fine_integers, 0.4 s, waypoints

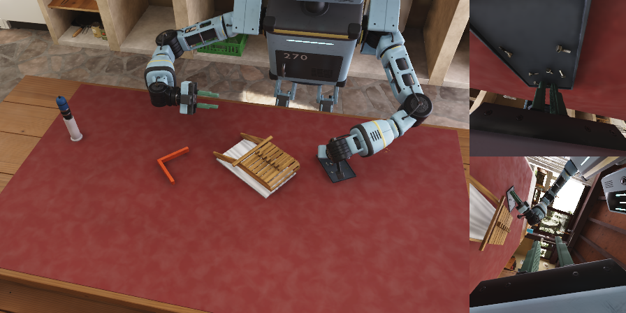R 453 -297 262, 0 100 0, -50 0 86, 30. L 401 131 19, -63 -10 -77, 15 -99 0, 10. Base. Camera 1567 51 1241, -65 -17 -74, -21 98 -3
45320,-29722,26201,-5215,19253,19247,2972,40108,13115,1860,28982,2176,-10493,1004,0,0,0

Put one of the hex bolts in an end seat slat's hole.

45307,-29657,26233,-5222,19290,19218,2972,40101,13113,1760,28935,2395,-10429,4,18,-40,-4
